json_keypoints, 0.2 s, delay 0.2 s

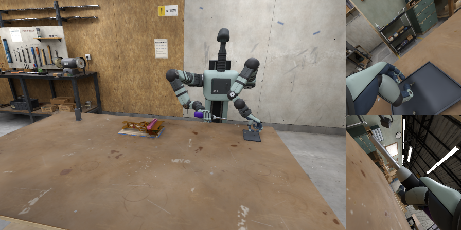R 555 -106 89, 71 11 -69, 61 38 69, 0, tips 29 53 87, 17 30 59, 5 30 58, -8 27 53. L 489 194 23, 26 3 -96, -8 -100 -5, 5, tips 15 -26 90, 15 -52 92, 5 -36 63, -8 -34 55. Base. Camera 1618 -159 526, -93 -14 -34, -14 99 0
{"right": {"points": [469.4, -119.5, 172.4, 548.5, -109.6, 82.2, 560.8, -102.0, 96.0], "thumb": [29.4, 53.3, 86.6], "index": [16.6, 30.5, 58.7], "middle": [4.7, 29.7, 58.1], "ring": [-7.7, 26.7, 53.2]}, "left": {"points": [457.8, 190.6, 138.4, 488.3, 181.5, 22.0, 490.3, 206.6, 23.3], "thumb": [14.8, -26.2, 90.2], "index": [15.1, -52.0, 92.0], "middle": [5.2, -36.1, 62.6], "ring": [-8.2, -33.8, 55.2]}, "base": [0.0, 0.0, 0.000]}

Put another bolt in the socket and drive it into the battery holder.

{"right": {"points": [469.2, -119.4, 173.1, 548.0, -109.6, 82.6, 560.4, -102.0, 96.4], "thumb": [28.5, 55.3, 85.6], "index": [18.6, 38.4, 47.7], "middle": [5.0, 37.7, 47.1], "ring": [-8.3, 36.6, 46.2]}, "left": {"points": [467.6, 188.5, 121.0, 498.1, 180.4, 4.6, 499.0, 205.7, 5.8], "thumb": [14.7, -25.5, 90.9], "index": [15.0, -52.0, 92.0], "middle": [5.2, -36.3, 61.9], "ring": [-8.2, -33.8, 54.7]}, "base": [0.0, 0.2, 0.000]}
